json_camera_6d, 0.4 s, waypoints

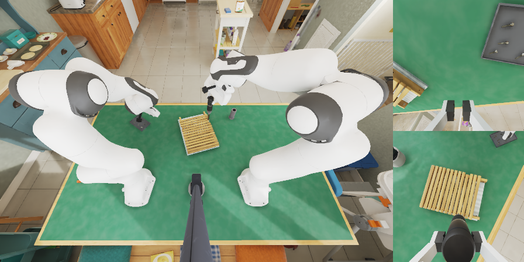R 91 -195 813, -41 64 65, -49 -75 43, 36. L -331 -124 975, 25 43 87, -85 -33 41, 11. Head 0 60. Camera 1656, 0 -50 -87
{"right": {"position": [0.091, -0.195, 0.813], "rotation": [-0.768, 0.146, -0.623, -0.494, -0.754, 0.433], "gripper": 0.036}, "left": {"position": [-0.331, -0.124, 0.975], "rotation": [-0.460, 0.841, -0.285, -0.853, -0.329, 0.406], "gripper": 0.011}, "head": [-0.001, 1.048]}

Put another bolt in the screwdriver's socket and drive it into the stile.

{"right": {"position": [0.091, -0.196, 0.813], "rotation": [-0.767, 0.145, -0.626, -0.496, -0.752, 0.434], "gripper": 0.026}, "left": {"position": [-0.360, -0.102, 0.984], "rotation": [-0.790, 0.584, -0.187, -0.597, -0.664, 0.450], "gripper": 0.011}, "head": [-0.002, 1.049]}
